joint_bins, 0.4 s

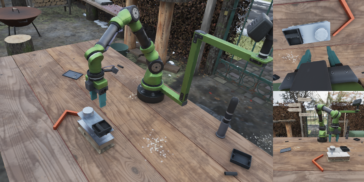R joints 29 28 53 97 -47 84 -1, 400 80 171, -6 -1 -100, 11 -99 0, 56. Camera 760 763 756, -53 -63 -56, -79 60 7

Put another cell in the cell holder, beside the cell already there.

189 98 137 161 149 121 76 158
